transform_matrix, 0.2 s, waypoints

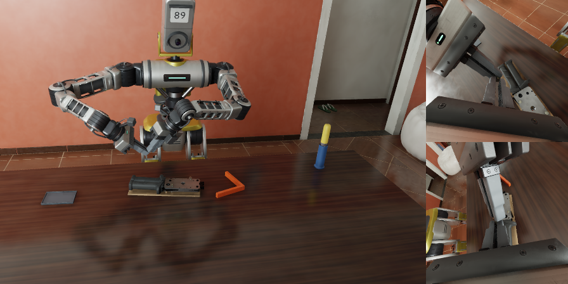R 439 -159 192, -12 74 -66, 97 -5 -23, 4. L 449 -135 206, -22 -56 -80, -56 74 -36, 8. Base. Camera 1651 -191 823, -87 21 -44, 21 98 5
right matrix: 0.200 0.973 -0.116 0.439 0.672 -0.050 0.739 -0.159 0.713 -0.226 -0.664 0.192; gripper: 0.004
left matrix: -0.799 -0.560 -0.219 0.449 -0.369 0.744 -0.557 -0.135 0.475 -0.364 -0.801 0.206; gripper: 0.008
base: 0.000 0.000 0.000

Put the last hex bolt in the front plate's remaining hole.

right matrix: 0.196 0.973 -0.120 0.439 0.673 -0.044 0.739 -0.158 0.714 -0.226 -0.663 0.192; gripper: 0.016
left matrix: -0.799 -0.560 -0.218 0.449 -0.369 0.744 -0.558 -0.135 0.474 -0.365 -0.801 0.206; gripper: 0.000
